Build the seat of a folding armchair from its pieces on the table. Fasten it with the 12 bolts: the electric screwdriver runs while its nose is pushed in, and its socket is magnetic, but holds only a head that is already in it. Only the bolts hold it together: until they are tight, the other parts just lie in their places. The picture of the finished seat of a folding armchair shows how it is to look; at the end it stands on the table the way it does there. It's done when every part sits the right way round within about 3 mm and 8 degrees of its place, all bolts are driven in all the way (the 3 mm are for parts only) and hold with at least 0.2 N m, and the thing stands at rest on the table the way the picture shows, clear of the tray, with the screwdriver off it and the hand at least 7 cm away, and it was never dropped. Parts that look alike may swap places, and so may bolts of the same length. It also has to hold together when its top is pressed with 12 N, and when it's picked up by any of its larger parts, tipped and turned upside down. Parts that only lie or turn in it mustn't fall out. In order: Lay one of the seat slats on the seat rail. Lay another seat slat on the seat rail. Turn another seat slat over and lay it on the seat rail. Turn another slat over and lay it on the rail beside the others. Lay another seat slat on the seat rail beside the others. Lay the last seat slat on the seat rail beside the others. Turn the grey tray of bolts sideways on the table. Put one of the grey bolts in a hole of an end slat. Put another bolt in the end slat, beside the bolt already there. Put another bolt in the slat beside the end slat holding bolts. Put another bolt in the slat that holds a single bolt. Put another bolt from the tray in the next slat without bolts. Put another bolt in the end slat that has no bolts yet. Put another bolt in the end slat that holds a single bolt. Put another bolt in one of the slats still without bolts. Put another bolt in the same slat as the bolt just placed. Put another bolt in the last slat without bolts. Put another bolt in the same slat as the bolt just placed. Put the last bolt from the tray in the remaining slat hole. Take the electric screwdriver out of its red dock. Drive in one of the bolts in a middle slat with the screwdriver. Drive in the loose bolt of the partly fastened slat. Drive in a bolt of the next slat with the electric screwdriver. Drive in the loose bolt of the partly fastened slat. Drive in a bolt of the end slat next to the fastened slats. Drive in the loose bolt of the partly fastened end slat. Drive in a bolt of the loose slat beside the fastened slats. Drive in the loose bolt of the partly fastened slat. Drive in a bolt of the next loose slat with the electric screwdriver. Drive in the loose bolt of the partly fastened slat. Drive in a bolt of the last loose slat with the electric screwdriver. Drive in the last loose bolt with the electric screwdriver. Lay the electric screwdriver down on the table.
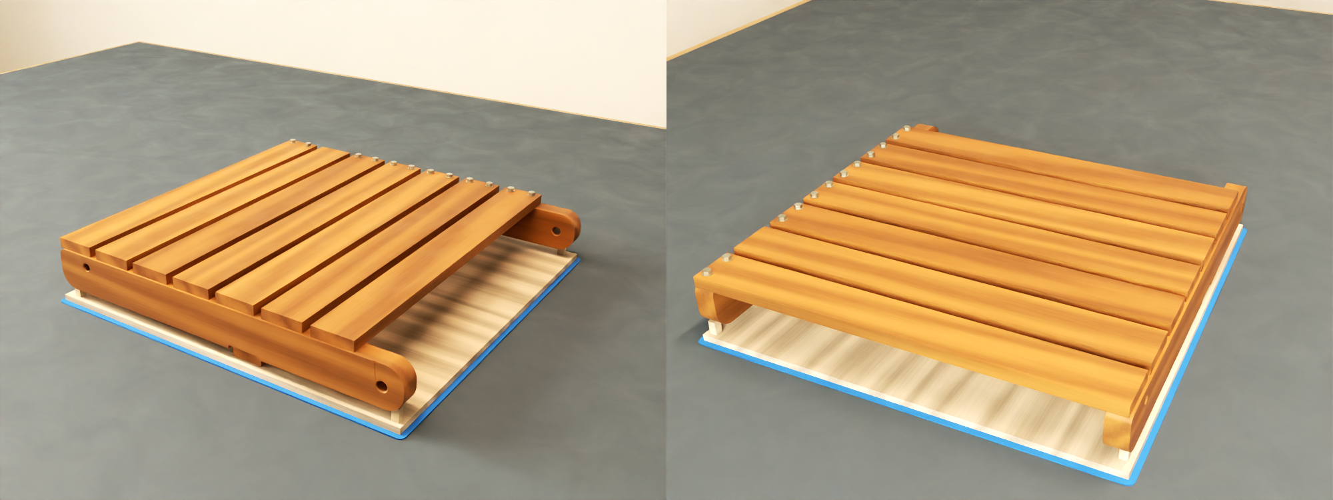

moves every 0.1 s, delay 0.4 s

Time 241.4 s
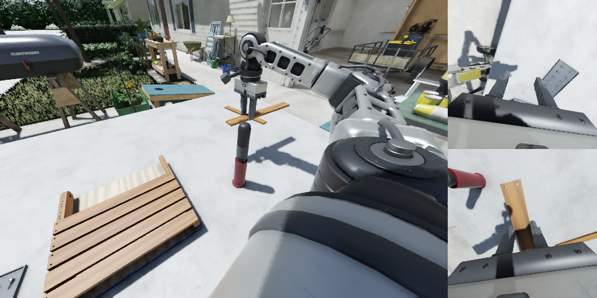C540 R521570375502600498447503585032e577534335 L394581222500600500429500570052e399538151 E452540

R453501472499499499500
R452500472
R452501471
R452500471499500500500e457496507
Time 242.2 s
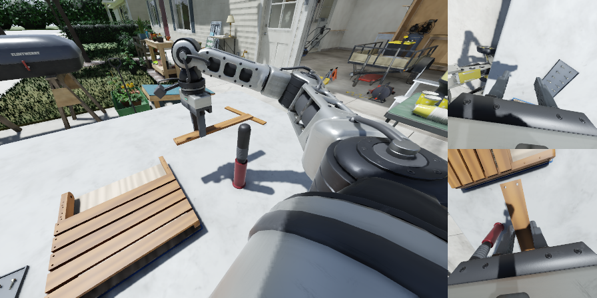C540 R480571351504600495445506584032e549536345 L394582222500600500429500570052e399539150 E452540

R453499471499500500500 Le500501500
R453499472e452494487
R453500472499500500500 Le500503500
R453498473e453495480
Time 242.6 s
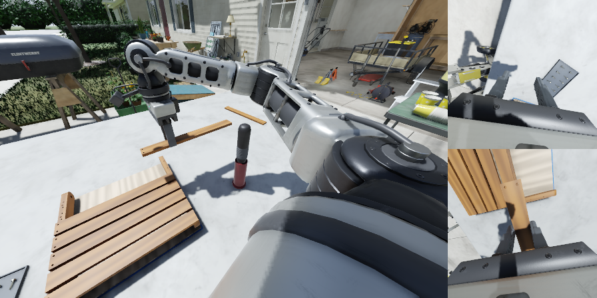C540 R460572338505600493445508583032e530533346 L394583222500600500429500570052e399539151 E452540

R453499472499499500500 Le500495499
R453502472
R453502472
R454507472500500500500
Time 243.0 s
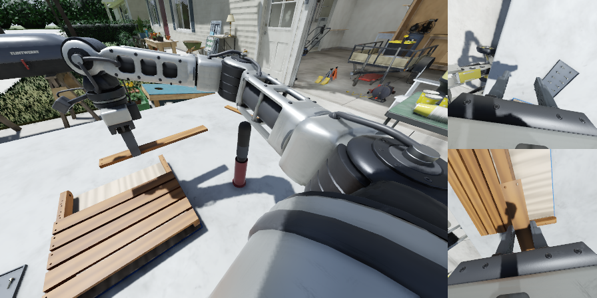C540 R439570326505600492445510583032e510528340 L394581222500600500429500570052e399540151 E452540

R464521478
R479539487499499500500
R492545496499499500500
R498540500
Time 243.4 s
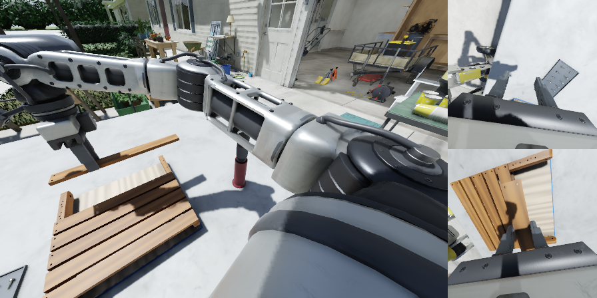C540 R419571314506599491444511582032e489526328 L394581222500600500429500570052e399538151 E452540

R500532501500500500500
R500528501
R500518500
R500507499
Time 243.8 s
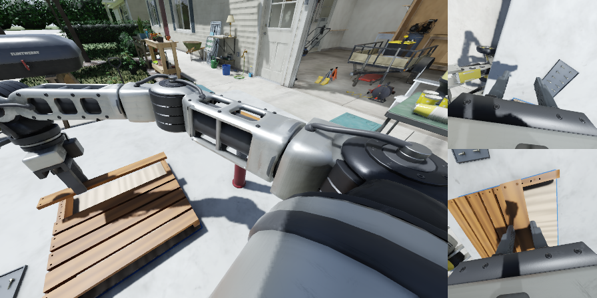C540 R411585309507599490444512582032e479533319 L394581222500600500429500570052e399538150 E452540

R500501500
hold
hold
hold
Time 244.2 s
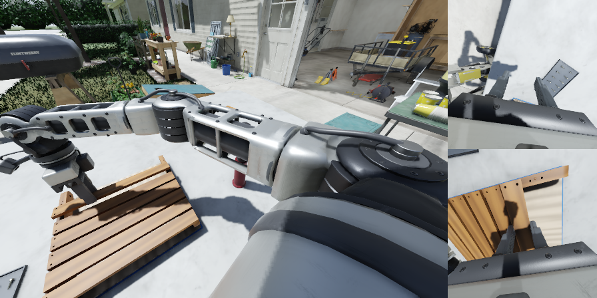C540 R411595309507599490444512582032e479539318 L394581222500600500429500570052e399538151 E452540

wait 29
R500501500
R500502500
R500503500
R500503500
R500503500
R500502500
R500502500
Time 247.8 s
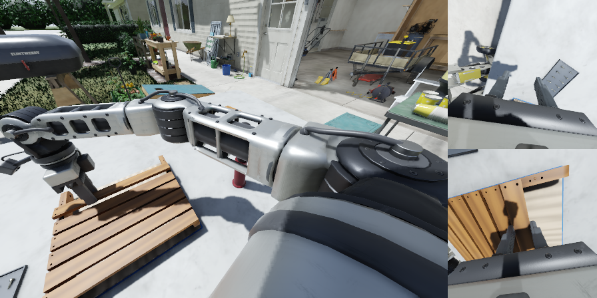C540 R411596309507599490444512582032e479539318 L394581222500600500429500570052e399538151 E452540

hold
R500501500
R500501500
hold
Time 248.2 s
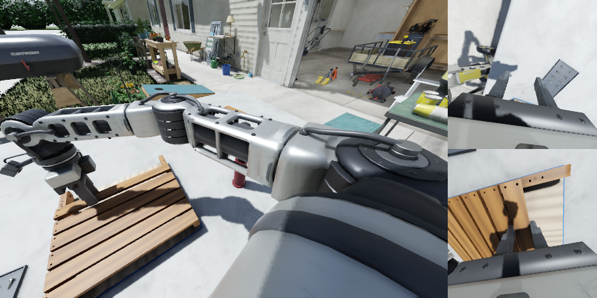C540 R411597309507599490444512582032e479540318 L394581222500600500429500570052e399538151 E452540

R500501500
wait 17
R500501500500500500514
R500501500500500500511
R500499500
R500492500
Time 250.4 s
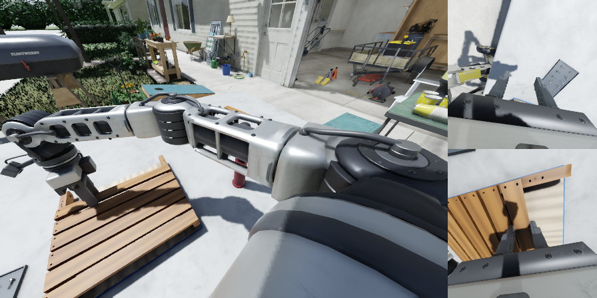C540 R411598309507599490444512582032e479540318 L394581222500600500429500570052e399538151 E452540

R500482500
R500477500
R500479500
R499487500
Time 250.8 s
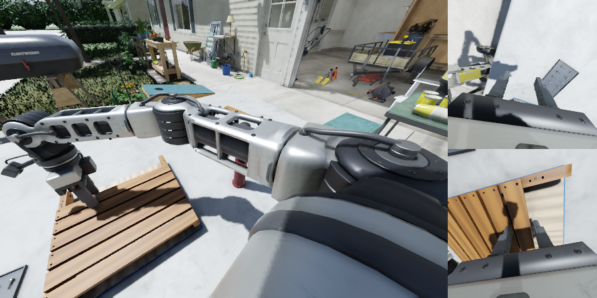C540 R411598309507599490444512582043e479540318 L394581222500600500429500570052e399538151 E452540

hold
hold
R500500500
hold
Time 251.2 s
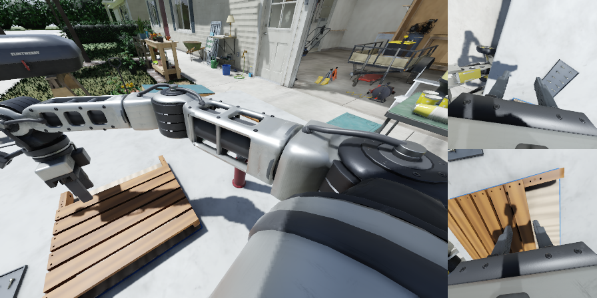C540 R411590309507599490444512582043e479536319 L394581222500600500429500570052e399538151 E452540

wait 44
R504497503500500501509 L499499501501502500500
R511489509502500504500 L498496504502506501500
R518480516503500508500 L497492507503511503500
R525473522504501511500 L496488510504516504500
R529469526505501513500 L495487512504518504500
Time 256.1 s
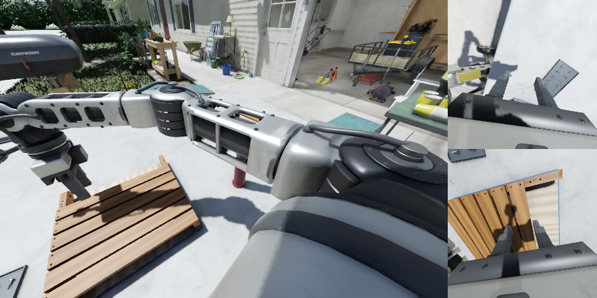C540 R411588309507599490444512582043e479535319 L394581222500600500429500570052e399538151 E452540

R531467527506500513500 L495487513504518503500
R531467526505500513500 L494487512504518504500
R531467526505501513500 L494486512505519504500
R531467527505501513500 L494486512505519504500
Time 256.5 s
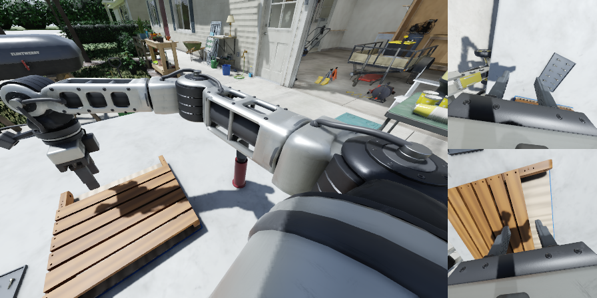C540 R418581315496600494443503582052e491532330 L393578224497600504440495580052e398538151 E452540

R531467527505500512500 L495487512504518505500
R531467527506500512500 L494487512504518506500
R530466527506500513500 L494487512504518506500
R530467527505500513500 L494487512504518506500
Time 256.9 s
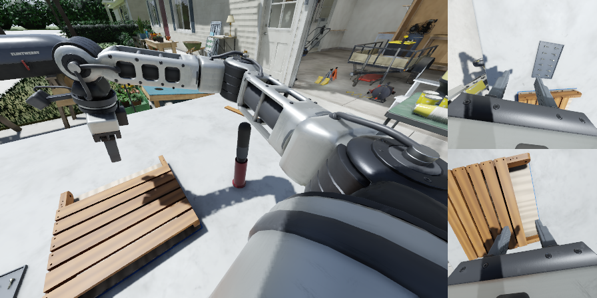C540 R431567327476597503445484582052e513527342 L390572229494599512465487593052e397538153 E452540

R529467527505501513500 L495487512503518507500
R527470524505501512500 L495487512503517507500
R522476519504501509500 L494486512503517507500
R514484513503500506500 L494486512504518507500
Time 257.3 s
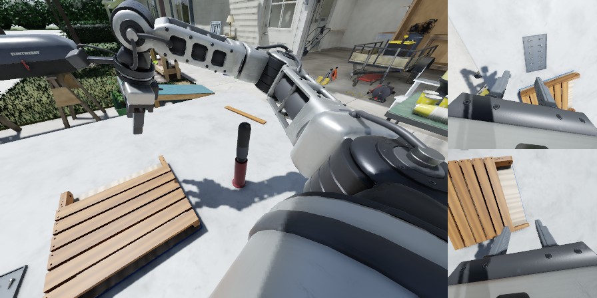C540 R444552338458590511450467580052e535526346 L388567235491598520493479598052e396537156 E452540

R506493506 L494487512503518508500
L494487512503517508500
R500500500 L494486512503517509500
L495486511503517509500
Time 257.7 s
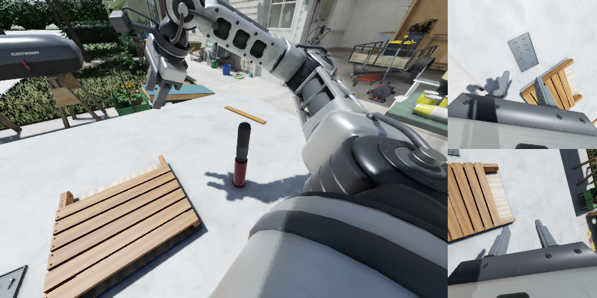C540 R456539348443580517458453578052e552526344 L385561240487595528520475595052e394537158 E452540

L495487512502517509500
L495487512502516510500
L494487512502516510500
L494486512502516510500
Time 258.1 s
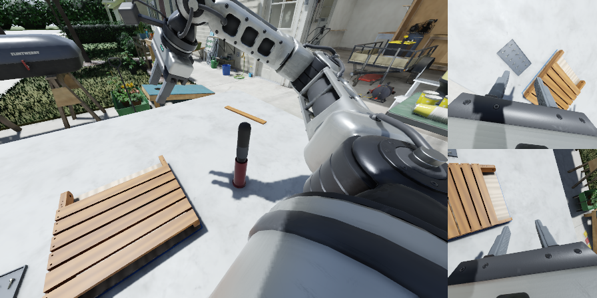C540 R457538350441579518459451577052e554526344 L383555245484592536547475585052e394536161 E452540

L494486512502516511500e498495505
L495486512502516511500
L495486512502516511500
L495487512501515511500
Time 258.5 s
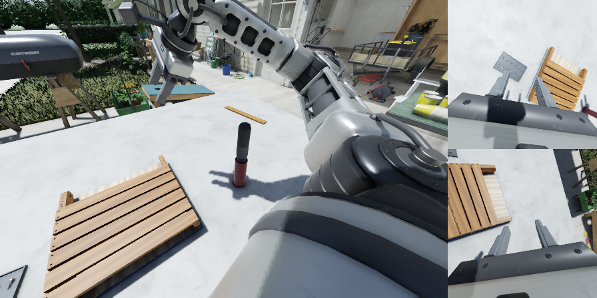C540 R457538350441579518459451577052e554526344 L381549250481588543570482569052e392536163 E452540

L495487512501515512500
L495488511501514511500
L496490508501511508500
L498493505501507505500
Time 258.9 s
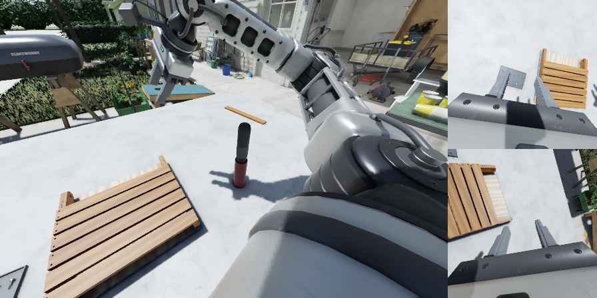C540 R457538350441579518459451577052e554527344 L378544255478584550586493550052e392534166 E452540

L499496502501503503500
hold
L500500500
hold
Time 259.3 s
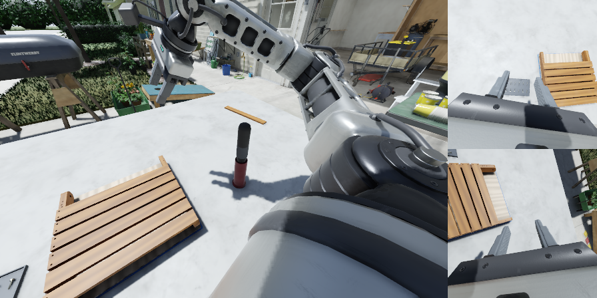C540 R457538350441579518459451577052e554527344 L376539260476580555595506532052e391534168 E452540

E501500
E513500
E537500
E570500
E602500
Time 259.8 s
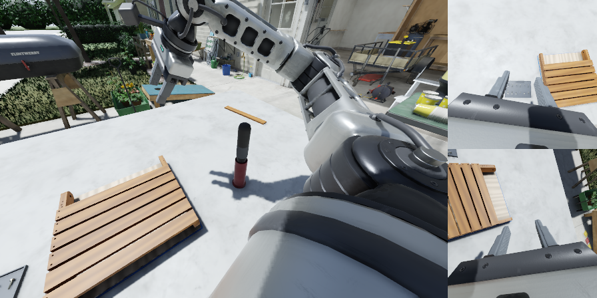C540 R457538350441579518459451577052e554527344 L376538260476579557595508529052e391534169 E452540

E629500
E647500
E655500
E652500
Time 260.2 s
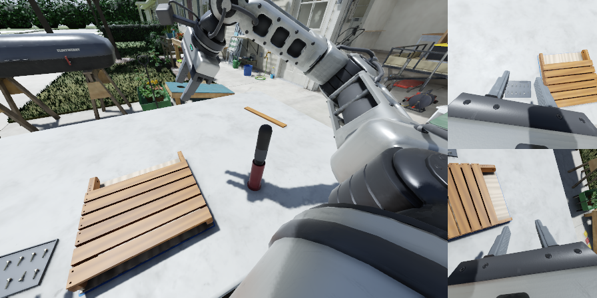C540 R480538356445579528473451583052e574527332 L384538282486579560599508512052e382534189 E462540

E639500
E616500
E584500
E549500
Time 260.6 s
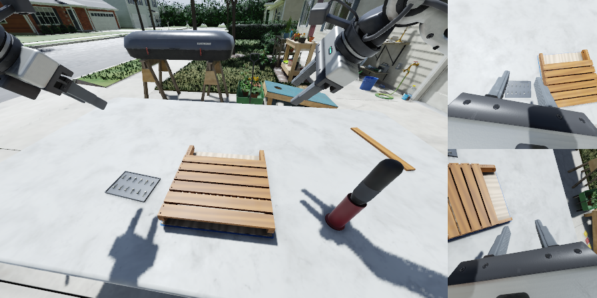C540 R557538345472579555526451583052e621526271 L436538340523579557588508453052e381534266 E498540

hold
hold
hold
hold
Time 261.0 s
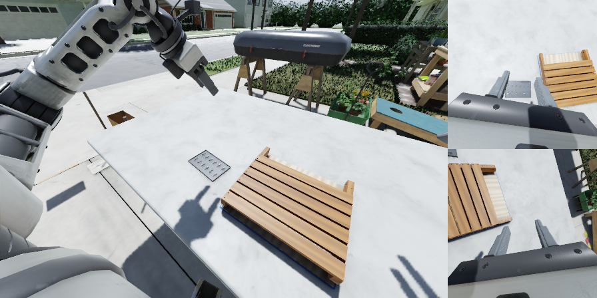C540 R605538306500579562562451562052e627526211 L496538358547579540556508417052e412534317 E525540

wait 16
L501500500500501500500 B499500497
R502500497500501500500 L504500500 B498500492
R505500493500502500500 L508500499500502500500 B497500485
R507500490500503500500 L512500499500502500500 B495500479
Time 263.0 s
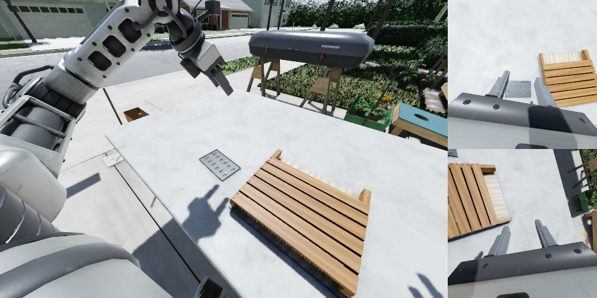C540 R609538301503579562565451558052e626526205 L502538358549579537552508415052e417534322 E528540

R508500489500503500500 L514500499500503500500 B493500472
R508500488500503500500 L514500499500503500500 B492500466
R508500488500503500500 L514500499500503500500 B491500460
R507500488 L514500499500503500500 B490501454
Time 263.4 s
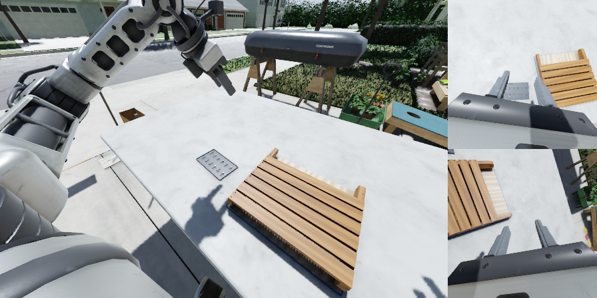C540 R610538299505579561566451557052e626527205 L504538358550579536550508414052e417534322 E528540

R507500488500502500500 L513500498 B488501449
R507500489500503500500 L512500498500502500500 B487501444
R507500490500503500500 L512500498500503500500 B486501439
R506500490500502500500 L512500498500503500500 B485501434
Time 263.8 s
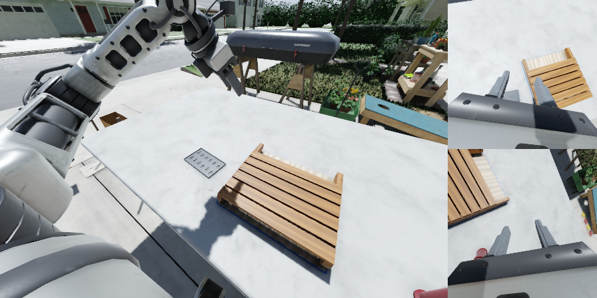C540 R613538294507579561569451554052e626527201 L510538357551579533546508411052e421534324 E528540

R506500490500502500500 L511500498500502500500 B484501430
R506500490500502500500 L510499498501502500500 B483501426
R505500492500502500500 L509499498 B482501423
R503500493500502500500 L508499498500502499500 B481501420
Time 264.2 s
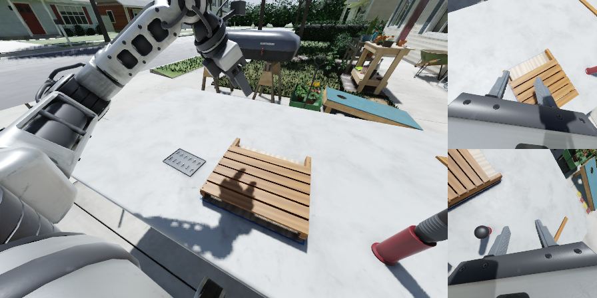C540 R616538289510579561571451552052e626528198 L516538357552579531542508410052e425534325 E528540

R503500494 L507500499 B481501418
R503499495500501500500 L506500499500501500500 B481502416
R502500496 L504500499 B481502415
R501500497500501500500 L503500499500501500500 B480502414
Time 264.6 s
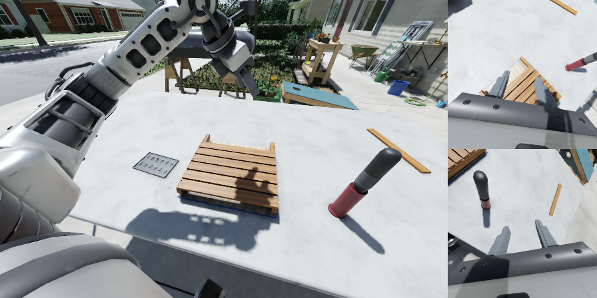C540 R619538286511579561572451549052e626529195 L520538356553579530540508409052e428533327 E528540

R501500497 L502500499 B480501414
L502500499 B480501414
B480501414
L499500501 B480502415
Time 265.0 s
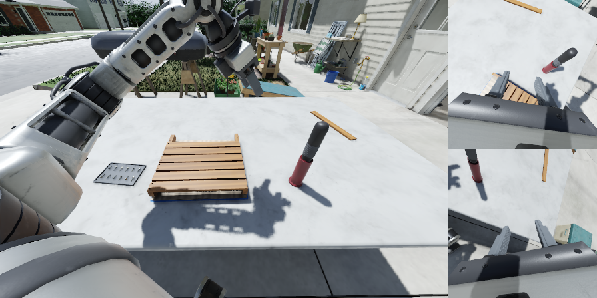C540 R620538284512578561573451548052e626529193 L522538356554579529539508408052e430533327 E528540

R499500501 L498500501 B481502417
R498500503 L496500501 B482502420
R498500505499499500500 L495500501500499500500 B482501422
R498500505 L495500501 B483501425
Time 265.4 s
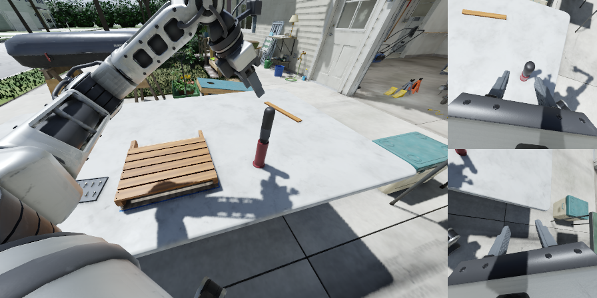C540 R620538283512578561573451548052e625529192 L523538355554579529538508408052e430533327 E528540

R497500505500499500500 L494500501500498500500 B484501428
R496500506500499500500 L493500501 B485501433
R495500507500498500500 L492500501500498500500 B485501437
R495500508500498500500 L491500501 B486500441
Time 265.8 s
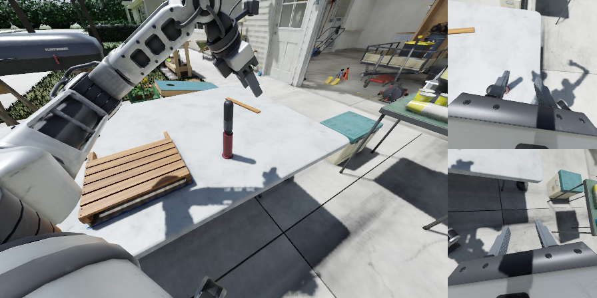C540 R619538284512579560573452549052e626529193 L521538356554579529539508408052e430533327 E528540

R495500509500498500500 L490500502500498500500 B487500446
R495500510500498500500 L489500502500498500500 B489500452
R494500511500498500500 L488500502500497500500 B490501458
R493500511500497500500 L487500502500497500500 B492501463
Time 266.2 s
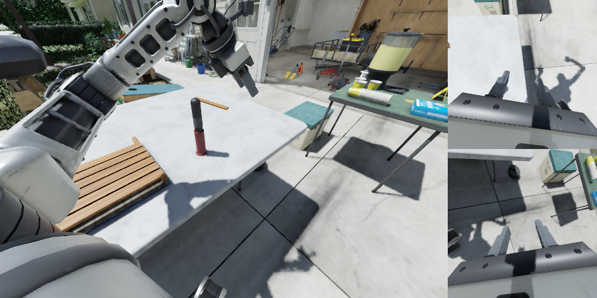C540 R618538287510579561572452550052e626529194 L518538356553579531541508409052e428533327 E528540

R493500511500497500500 L487501502500498500500 B493500469
R493500511500497500500 L487501502500498500500 B495500476
R493500512500497500500 L486500501500497500500 B496500482
R492500512500497500500 L485499502500497500500 B497500489
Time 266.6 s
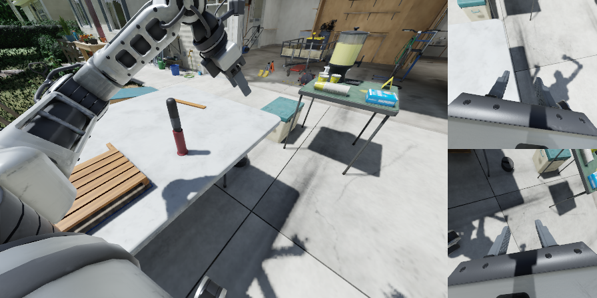C540 R615538291508579561570452553052e626528197 L514538357552579533544508411052e425534326 E528540

R491500512500497500500e500495511 L485500502500497500500 B499500495
R492500511 L486500501500497500500
R494499510500498500500 L489501501500498500500
R496500506 L494500500500499500500
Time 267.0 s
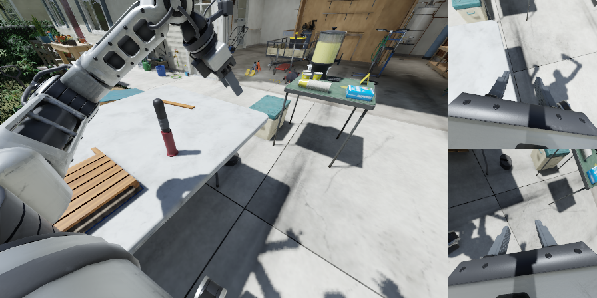C540 R612538296506579561568452556052e626528201 L508538357551579535548508412052e422534324 E528540

R498500502 L497500500500499500500
hold
L499500500
hold
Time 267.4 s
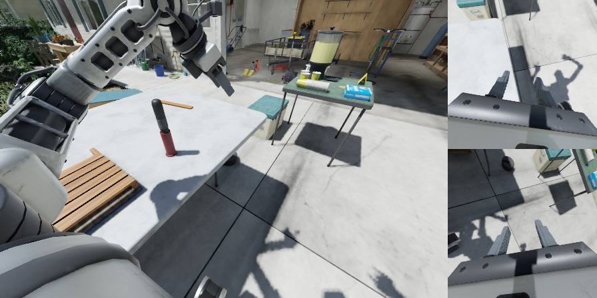C540 R609538300504579561566452558052e626527204 L503538358549579537551508414052e417534322 E528540

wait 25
B502500500
B507500501
R500500501 L499500501 B515500502
R499501502 L499501501 B522500503
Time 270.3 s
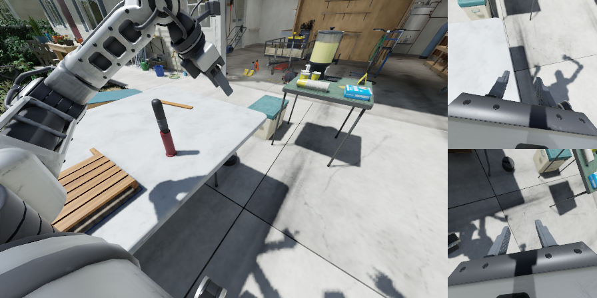C540 R609538301503579561566452558052e626527205 L502538358549579537551508414052e417534322 E528540

R499501503 L499501501 B529500503
R499501502500499500500 L499501500 B536500504
R500500502 L499500500500499500500 B542500505
R500500502 L499501501 B547500506
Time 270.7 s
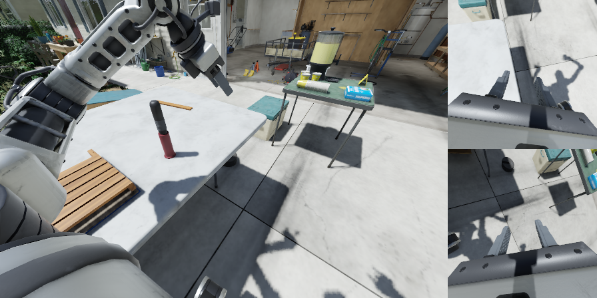C540 R609538301503579562566452558052e625527204 L502538358549579537551508415052e416534321 E528540

R499500502 L498500501 B552500506
B557501506
R500501502 L499500501 B561501507
B565501508
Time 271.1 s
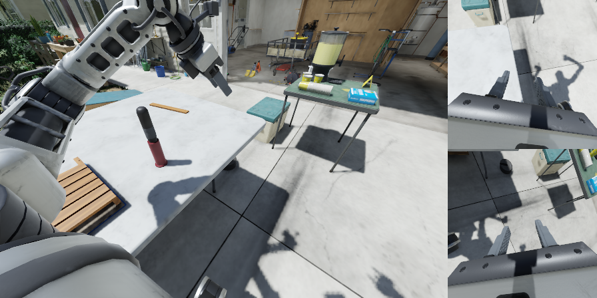C540 R608538301503579562565452559052e625527203 L501538358549579537552508415052e415534319 E528540

R499500501500499500500 L499500500 B568500508
L499501500 B571500508
R500500501 B572500509
R500500501 L499500500500499500500 B573501509
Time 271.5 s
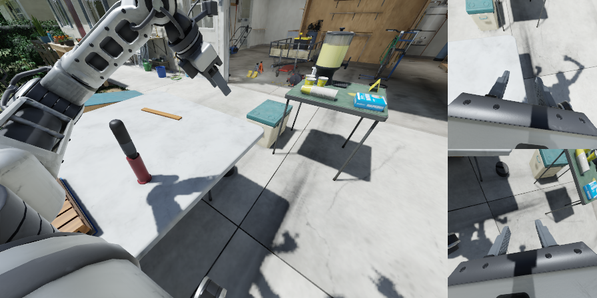C540 R608538302503579562565452559052e624526203 L500538358549579538552508415052e414534318 E528540

B574501509
B574501508
B572500508
B570500508
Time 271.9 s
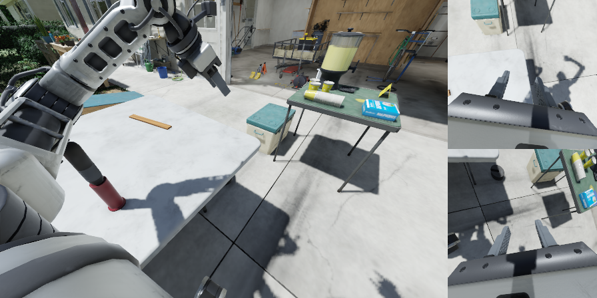C540 R608538302502579562565452559052e624526203 L500538358549579538552508415052e414534318 E528540

B568501508
B565501508
B562501508
R500500499 L501500499 B557500507
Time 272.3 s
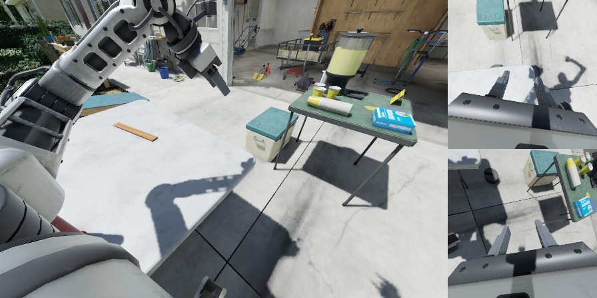C540 R608538302502579561565452559052e624526203 L500538358548579538553508415052e414534318 E528540

R501500498 L502500500500501500500 B552500506
R501500498500501500500 L502500499 B547500505
R500499498 L501499499 B542500505
R500499499 L501500500 B535500504
